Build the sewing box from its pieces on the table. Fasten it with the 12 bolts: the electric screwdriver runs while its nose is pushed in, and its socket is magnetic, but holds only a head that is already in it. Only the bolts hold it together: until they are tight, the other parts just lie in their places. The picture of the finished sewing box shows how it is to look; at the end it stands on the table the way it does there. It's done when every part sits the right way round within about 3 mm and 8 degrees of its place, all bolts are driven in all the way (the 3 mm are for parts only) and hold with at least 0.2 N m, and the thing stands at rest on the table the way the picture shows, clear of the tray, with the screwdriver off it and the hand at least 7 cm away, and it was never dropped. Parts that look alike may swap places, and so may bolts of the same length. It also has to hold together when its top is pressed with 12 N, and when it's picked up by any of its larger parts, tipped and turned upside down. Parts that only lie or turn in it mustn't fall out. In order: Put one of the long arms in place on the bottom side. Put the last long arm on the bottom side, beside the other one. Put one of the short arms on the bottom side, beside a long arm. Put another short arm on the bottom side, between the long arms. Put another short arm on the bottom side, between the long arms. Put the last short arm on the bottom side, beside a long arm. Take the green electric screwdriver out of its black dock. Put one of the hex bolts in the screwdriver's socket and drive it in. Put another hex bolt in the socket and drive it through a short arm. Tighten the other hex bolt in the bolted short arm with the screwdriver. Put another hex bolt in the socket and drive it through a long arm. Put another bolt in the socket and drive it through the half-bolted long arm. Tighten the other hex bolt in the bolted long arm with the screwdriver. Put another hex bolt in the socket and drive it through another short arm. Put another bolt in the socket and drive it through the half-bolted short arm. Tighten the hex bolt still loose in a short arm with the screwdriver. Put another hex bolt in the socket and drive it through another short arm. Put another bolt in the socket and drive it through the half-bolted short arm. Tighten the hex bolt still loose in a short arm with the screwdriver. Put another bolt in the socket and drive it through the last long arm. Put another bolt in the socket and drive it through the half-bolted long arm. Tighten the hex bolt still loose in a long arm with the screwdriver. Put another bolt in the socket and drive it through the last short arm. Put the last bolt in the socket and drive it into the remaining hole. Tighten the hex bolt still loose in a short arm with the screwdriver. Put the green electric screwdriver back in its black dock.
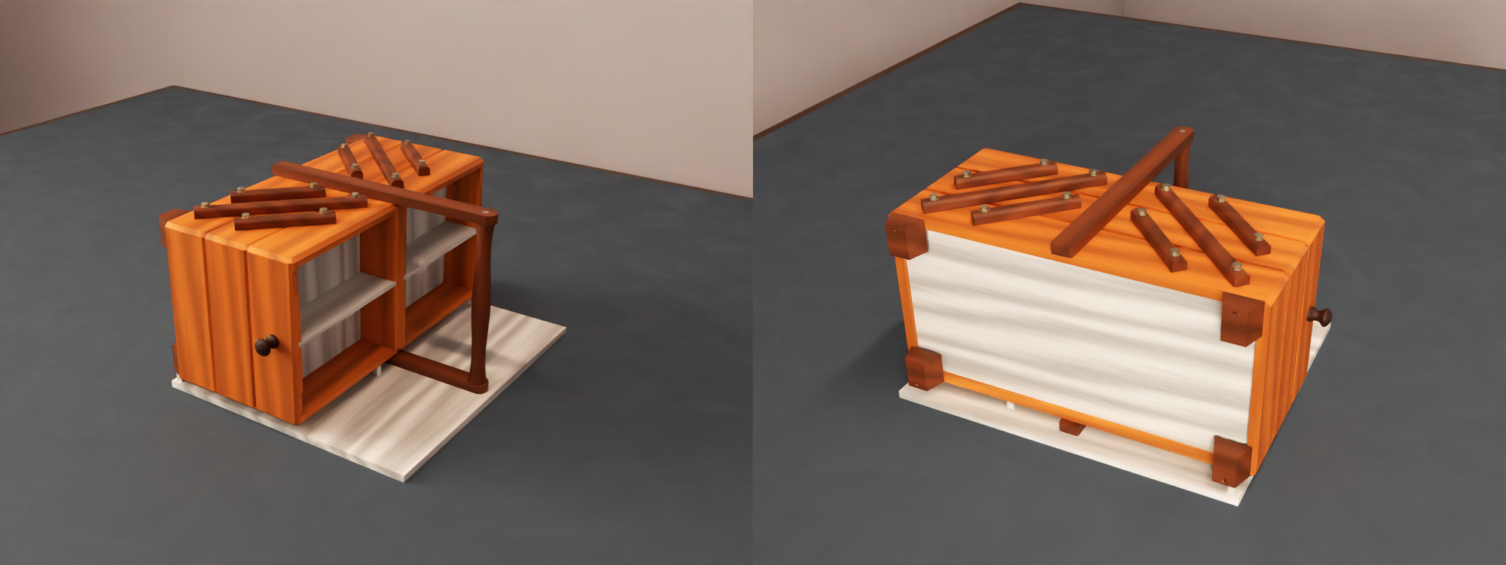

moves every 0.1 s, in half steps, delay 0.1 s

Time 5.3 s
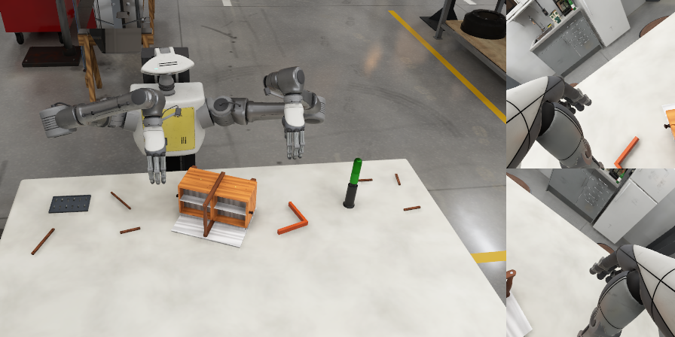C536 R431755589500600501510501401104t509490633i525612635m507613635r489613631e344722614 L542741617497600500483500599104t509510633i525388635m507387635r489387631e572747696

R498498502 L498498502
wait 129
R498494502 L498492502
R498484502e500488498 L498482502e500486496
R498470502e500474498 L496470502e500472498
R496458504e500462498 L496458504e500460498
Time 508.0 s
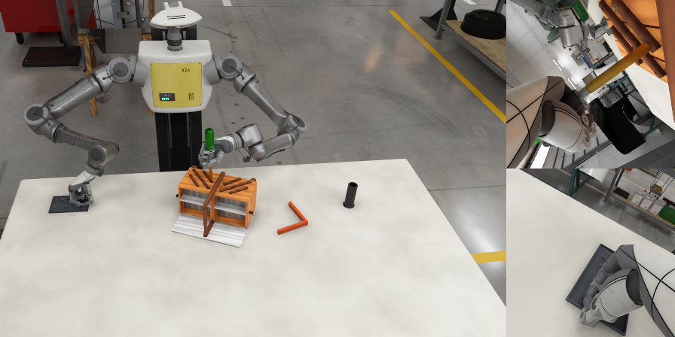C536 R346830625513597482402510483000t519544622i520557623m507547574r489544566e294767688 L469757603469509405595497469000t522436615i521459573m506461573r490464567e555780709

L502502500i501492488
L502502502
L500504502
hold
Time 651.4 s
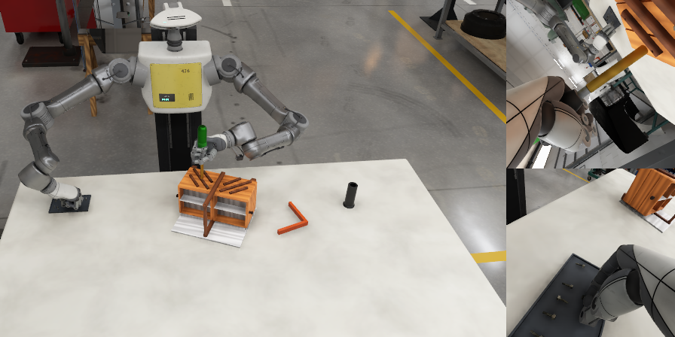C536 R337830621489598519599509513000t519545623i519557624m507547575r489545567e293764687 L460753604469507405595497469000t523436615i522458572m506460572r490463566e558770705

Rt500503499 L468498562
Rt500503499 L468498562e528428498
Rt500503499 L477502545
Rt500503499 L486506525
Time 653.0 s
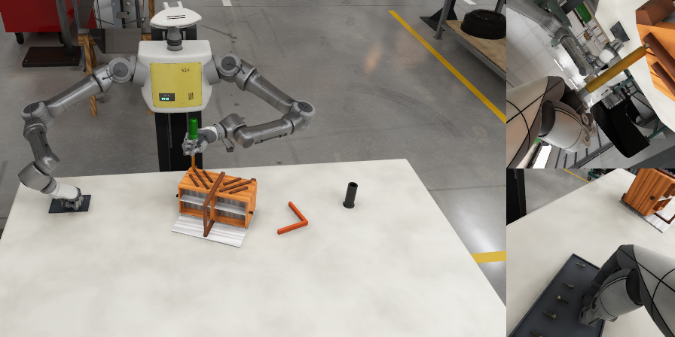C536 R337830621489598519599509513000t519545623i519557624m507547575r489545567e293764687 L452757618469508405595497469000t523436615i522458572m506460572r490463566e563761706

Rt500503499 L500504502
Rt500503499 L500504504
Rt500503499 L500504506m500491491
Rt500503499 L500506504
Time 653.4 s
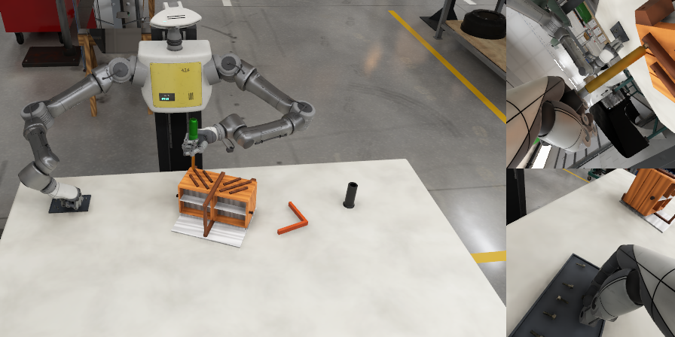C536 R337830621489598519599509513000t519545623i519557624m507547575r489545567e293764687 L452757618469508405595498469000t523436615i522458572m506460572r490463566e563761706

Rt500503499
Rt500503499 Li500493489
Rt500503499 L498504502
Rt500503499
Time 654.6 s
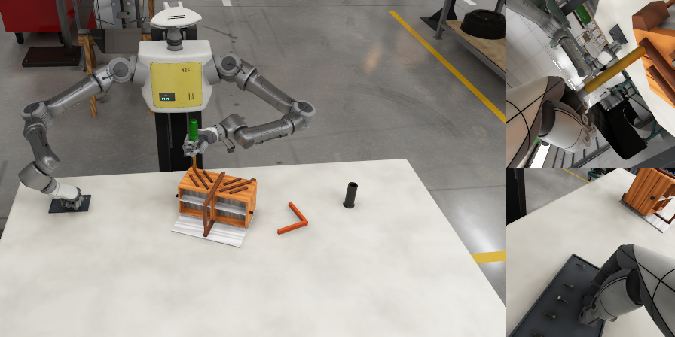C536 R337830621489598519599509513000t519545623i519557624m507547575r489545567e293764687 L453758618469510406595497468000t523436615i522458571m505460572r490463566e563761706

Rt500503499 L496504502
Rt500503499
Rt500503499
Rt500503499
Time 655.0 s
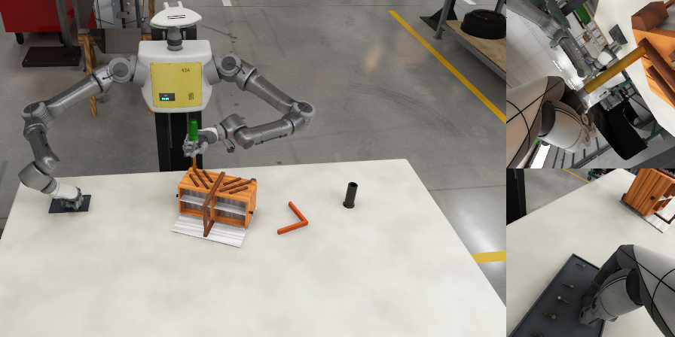C536 R337830621489598519599509513000t519545623i519557624m507547575r489545567e293764687 L453758618469510406595497468000t523436615i522458571m505460572r490463566e563761706

Rt500503499 Lm501490492
Rt500503499 L496502502
Rt500503499
Rt500503499
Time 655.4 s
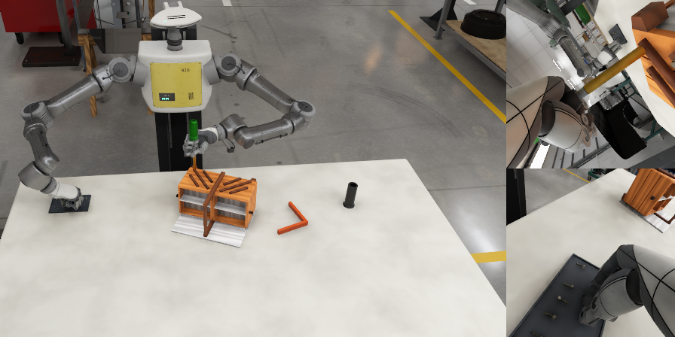C536 R337830621489598519599509513000t519545623i519557624m507547575r489545567e293764687 L453759618469510405595497468000t523436615i522458571m506460572r490463565e563761706

Rt500503499 Lm500490493
Rt500503499 L496504502
Rt500503499
Rt500503499
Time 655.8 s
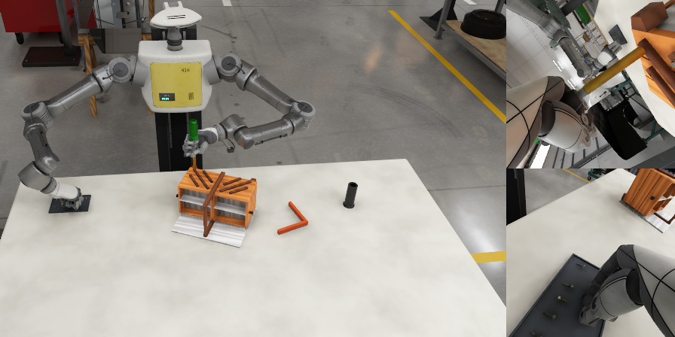C536 R337830621489598519599509513000t519545623i519557624m507547575r489545567e293764687 L453759618469510406595497468000t523436615i522458571m506460572r490463566e563761706

Rt500503499
Rt500503499
Rt500503499
Rt500503499
Rt500503499
R502498502t500503499
R502496502t500503499
R502492500500502500500t500503499
R506484498502506502500t500503498 Li501492490
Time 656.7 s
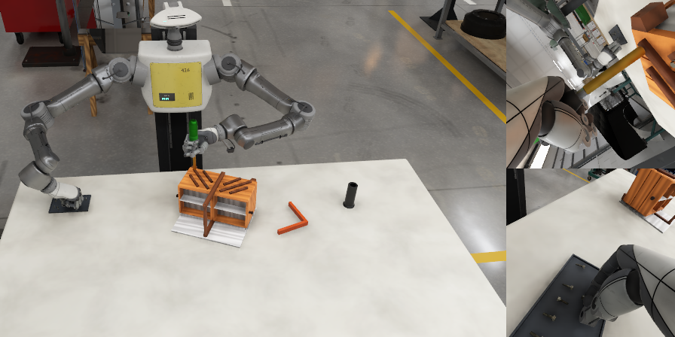C536 R337829621489598519599509513000t519545623i519557624m507547575r489545567e293764687 L453759618469510406595497468000t523436615i522458571m506460572r490463566e563761706

R518478493506518504500t500503498
R537474484509534509500t500503498
R551472479513546511500t499503499
R558474478517554511500t499503499 L498500502
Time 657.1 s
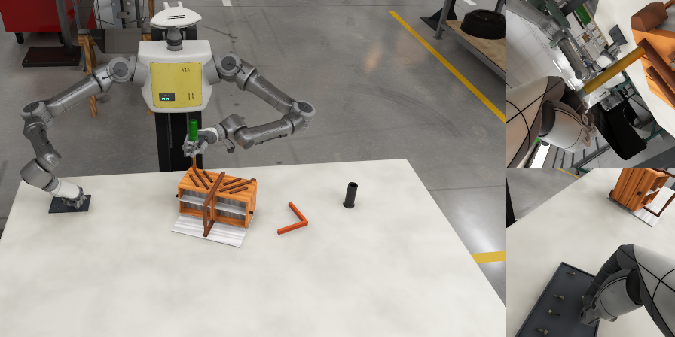C536 R342825619488596527599514495000t519545622i519557624m507547575r489545567e295762684 L453759618469510406595497468000t523436615i522458571m506460572r490463566e563761706

R558478476519556509500t499503499 L496496502
R558482474520556507500t499503499 L496488502
R556484474520558505500t499503499 L496482500
R556484476520558503500t499503499 L496474498496498504500
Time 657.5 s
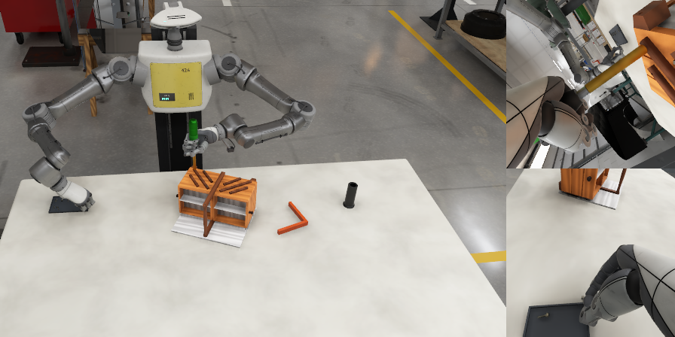C536 R355820614497589545587524457000t519545622i519557624m507547575r489545567e299763680 L453758618469510406595497468000t523436615i522458572m506460572r490463566e563760706

R556484478520558501500t499503499 L493466486504496504500
R556484478520558497500t499503499 L487468459516490505500m499490492
R554486477520558495500t499503499 L483474431526484506500
R554488475520558493500t499503499 L480482412534480508500
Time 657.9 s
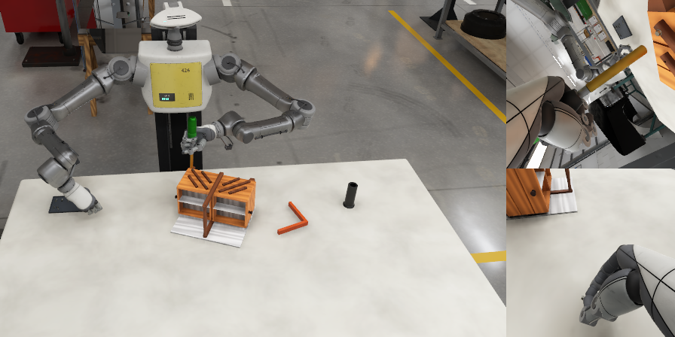C536 R369816609522579556558536427000t519546623i519557624m507547575r489545567e302764677 L451752608475517405597503475000t523435615i522458572m506460572r490463565e558756697

R554488477519558491500t499503499 L480492406535478510500
R553486479519558489500t499503499 L482500407535478512500
R553484483517558487500t499503499 L482508407535478512500m500490492e430498439
R555484484515558485500t499502499 L480518406533478514500
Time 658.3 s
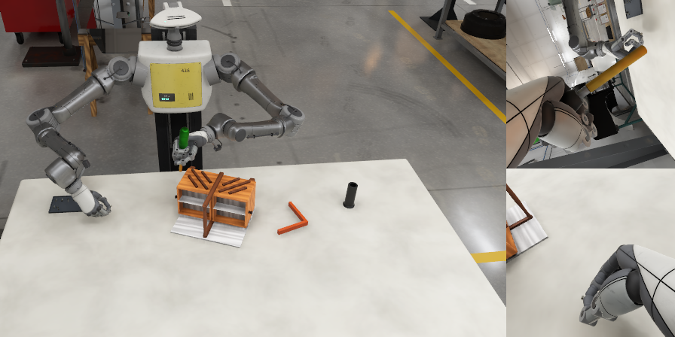C536 R381814605548570553530544415000t519546623i519557624m507547575r489545567e303766677 L448754590486537408598515491000t523435615i522458572m505460572r490463565e543756683

R555484484513558483500t499502499 L478524406531478516500e423498445
R555484484511560481500t499502498e501522510 L478524404531478516500
R555484486509558481500t499503498 L478522404531478518500
R557484488507558480500t499503499 L482520405529478520500
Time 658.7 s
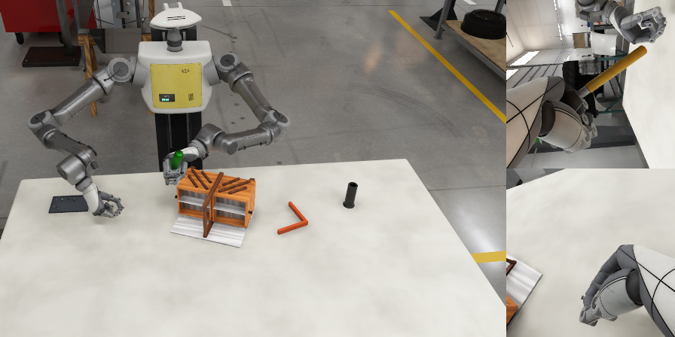C536 R395810599576557532498551414000t519546622i519557624m507547575r489545567e303770679 L444761568494557418596527511000t523435615i522458572m506460572r490463565e526755672

R557486490505556478500t499502499 L486524407527478520500
R555484490503554478500t499502499 L490522415523480518500i501493489
R545488493501544482500t499502499 L492518435517484515500r498490493
R526494500501526490500t499502499 L494510464509490509500
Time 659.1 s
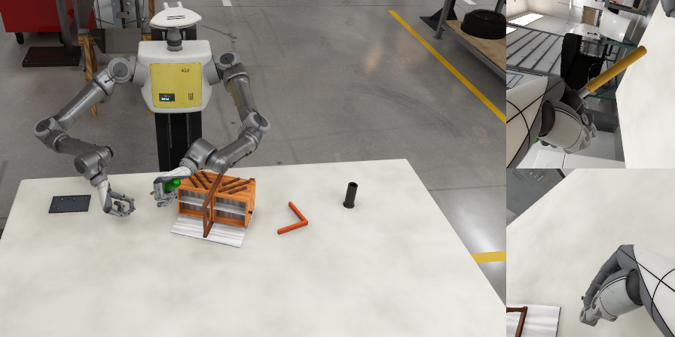C536 R409806594591542498471558424000t519546622i519557624m507547575r489545567e309783682 L440769548495573432587537533000t523435615i522458572m506460572r490463565e506753664

R512496503500512496500t499502499 L499500486502494504500
R506496502498504498500t499502499 L500496498
R504498502t499502500 Lm501490492
Rt499502500
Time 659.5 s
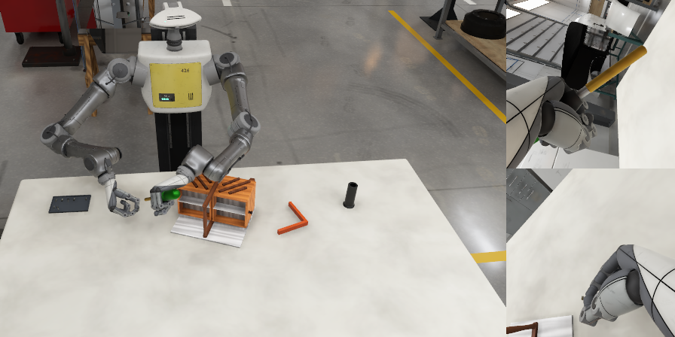C536 R410805594591540493468558425000t519546622i519557624m507547575r489545567e311786683 L440770545495573432585538535000t523435615i522458572m506460572r489463566e503752663

Rt499502499
Rt499502499
Rt499502499
Rt499502499 Lr499490492
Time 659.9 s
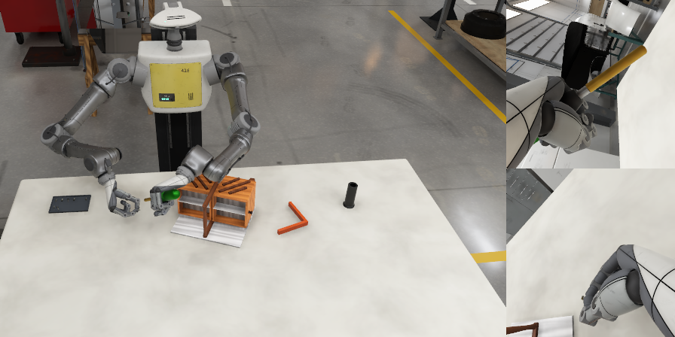C536 R410806594591540493468558425000t519546622i519557624m507547575r489545567e310786683 L440770545495573432585538535000t523435615i522458572m506460572r489463566e503752663

Rt499502499 Li500493489
Rt499502499 Lm500491492
Rt499502499
Rt499502499
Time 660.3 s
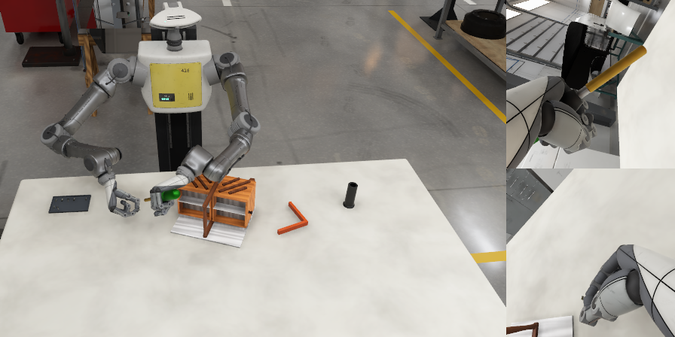C536 R410806594591540493468558425000t519546622i519557624m507547575r489545567e311786683 L440770545495573432585538535000t523435615i522458572m506460572r490463565e503752663

Rt499502499
Rt499502499i501497499 Lm499490491
Rt499502499
Rt499502499 Lr499490493
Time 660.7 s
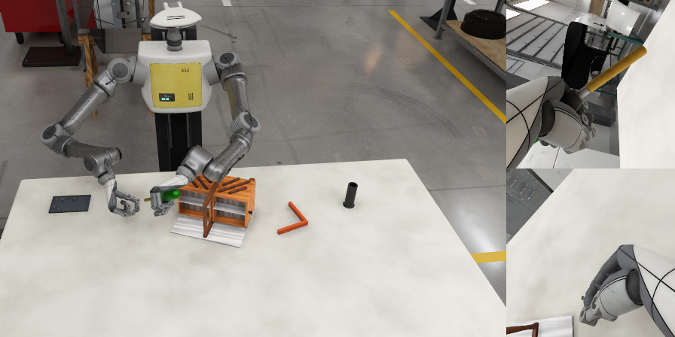C536 R410806594591540493468558425000t519546622i520557624m507547575r489545567e311786683 L440770545495573432585538535000t523435615i522458572m506460572r490463565e503752663

Rt499502499
Rt499503499
Rt499503499
Rt499503499
Rt499502499 Lm500490492
Rt499502499
Rt499502499 Li501493488
Rt499502499
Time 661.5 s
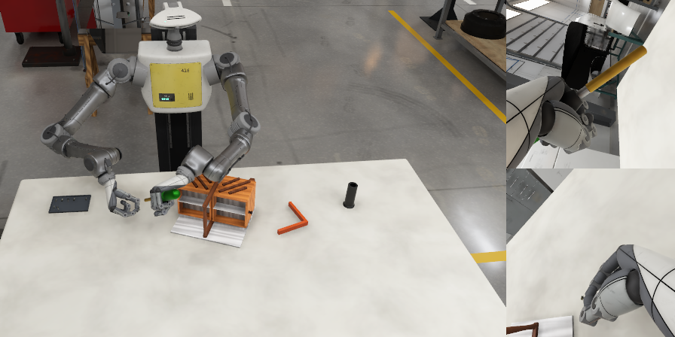C536 R410806594591540493468558425000t519546622i520557624m507547575r489545567e311786683 L440770545495573432585538535000t523435615i522458572m506460572r490463566e503752663

Rt499502499 Lm501491492
Rt499502499
Rt499503499
Rt499503499
R502496502t499503499 L502498506
R504490498t499502499 L499502510
R509480493t499502499 L495512516
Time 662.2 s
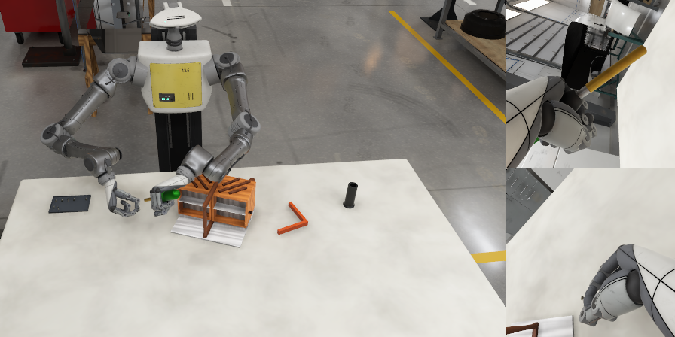C536 R410805594591540493468558425000t519546622i520557624m507547575r489545567e311786682 L440770545495573432585538535000t523435615i522458572m506460572r490463566e503753664

R515470485t499502499 L491522521502500500500
R519462481t500502499 L486528525502502500500
R519456479t500502499 L484532527m500491491
R515462483t500502499i500497498 L484534529502502498500
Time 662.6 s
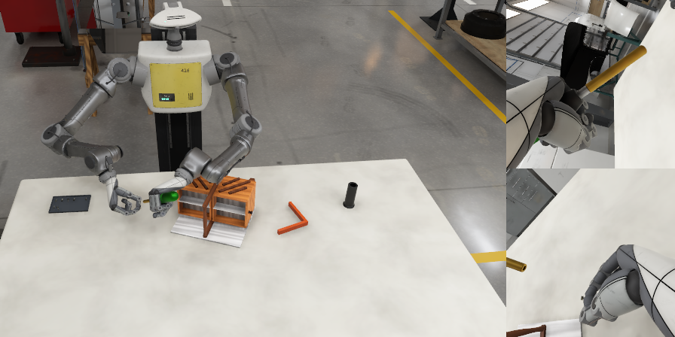C536 R414798589591540493468558425000t519546622i520557624m507547575r489545567e314783677 L437778550495574432586538535000t523435615i522458572m506460572r490463566e505757665

R511474489t500502499 L484530527
R506486496t500502499 L486526525502502500500m499490492
R504494500 L491518517
Rt500503500 L495506510
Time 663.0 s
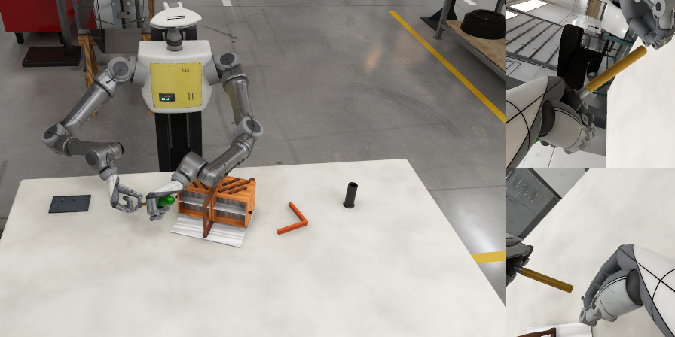C536 R415794587591540493468558425000t519545622i520556624m507547575r489545567e316781674 L434784554495574433586537534000t523435615i522458572m506460572r490463566e506761666

Rt500503500 L499500508
hold
Rt500503499
hold
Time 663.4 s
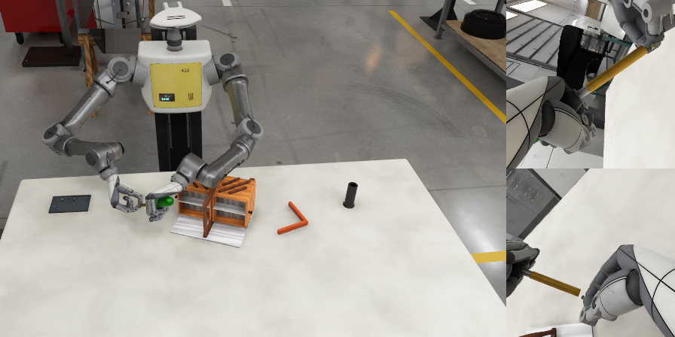C536 R415794587591540493468558425000t519546623i520556624m507547575r489545567e316781674 L433785554495574433586537534000t523435615i522458572m505460572r490463566e506761667

hold
Lm500490492
hold
hold
hold
hold
Lm501491491
hold
hold
hold
hold
Lm500490492
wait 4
Lr499490492
Lm499490492
hold
R500496502
R496496502
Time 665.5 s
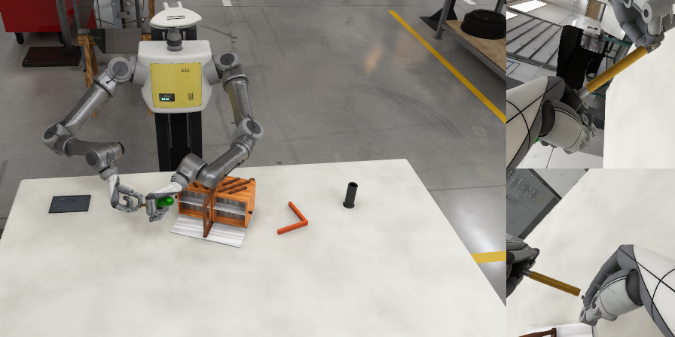C536 R415794587591540493468558425000t519546623i520556624m507547575r489545567e316781674 L433785554494574433586537534000t523435615i522458572m506460572r490463565e506761667

R494496502
R496496500500498498500
R500496500
hold
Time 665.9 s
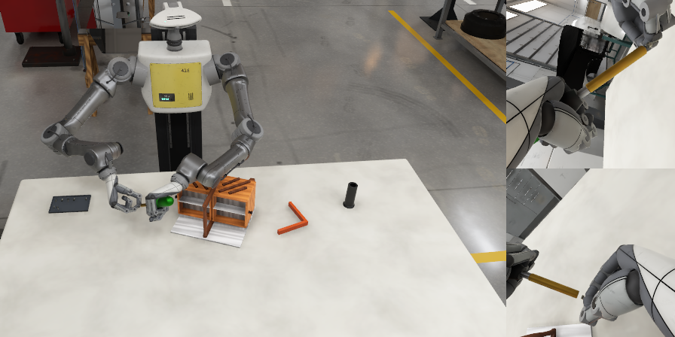C536 R414794587592539494470559425000t519546623i520556624m507547575r489545567e315780674 L433785554494574433586537534000t523435615i522458572m506460572r490463565e506761667

R504496502498498500500 Lr499490493
Lm500490492
R502498504500500500500
hold
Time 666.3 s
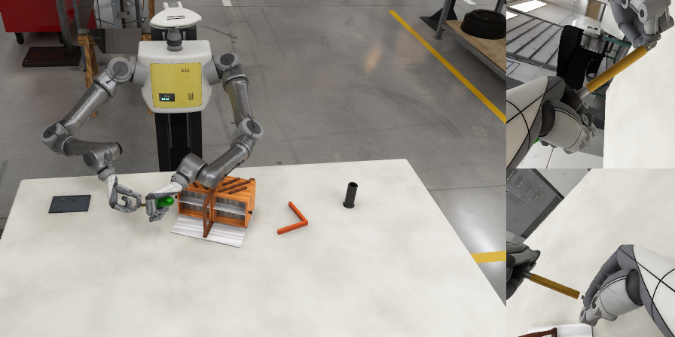C536 R414794587592539494470559425000t519546623i520556624m507547575r489545567e315780674 L433785554494574433586537534000t523435615i522458572m506460572r490463566e506761667

hold
hold
hold
Lm501491491
hold
hold
Lr498490493
hold
Lm500490492
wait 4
Lr499490493
R502496502 Lm499490492
R504496500498504502500
